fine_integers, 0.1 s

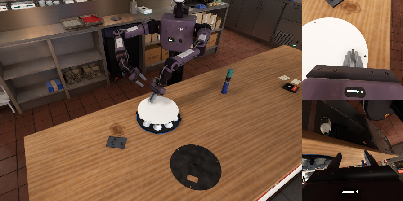R 502 -188 70, -9 71 -70, -99 0 14, 70. L 736 -63 92, 44 -37 -82, -64 -77 -1, 11. Base. Camera 1713 191 928, -74 -19 -64, -25 97 0
50240,-18790,7021,-17396,18500,8681,6988,73632,-6278,9152,26475,-9672,8420,1091,0,0,0

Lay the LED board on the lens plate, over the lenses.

50242,-18671,7060,-17411,18510,8654,6988,73758,-6207,7435,26503,-9676,8496,43,9,-12,4
